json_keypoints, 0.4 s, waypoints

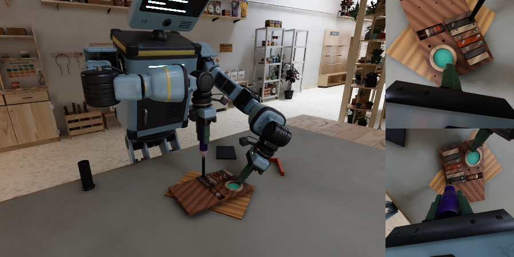R 421 -14 188, 0 3 -100, 100 -8 0, 34. L 533 72 44, -34 -41 -85, -77 64 -1, 0. Base. Camera 1022 -445 472, -80 51 -31, 55 83 -3
{"right": {"points": [421.4, -16.9, 307.6, 394.5, -11.6, 187.7, 448.3, -16.1, 187.6]}, "left": {"points": [574.1, 121.9, 145.0, 525.7, 78.8, 43.5, 541.0, 65.9, 43.6]}, "base": [0.0, 0.0, 0.000]}

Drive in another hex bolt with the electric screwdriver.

{"right": {"points": [422.8, -16.6, 308.7, 402.5, -11.8, 188.9, 442.6, -15.1, 188.7]}, "left": {"points": [573.0, 122.0, 136.5, 523.9, 80.3, 34.7, 539.3, 67.3, 34.6]}, "base": [-0.1, -0.1, 0.000]}
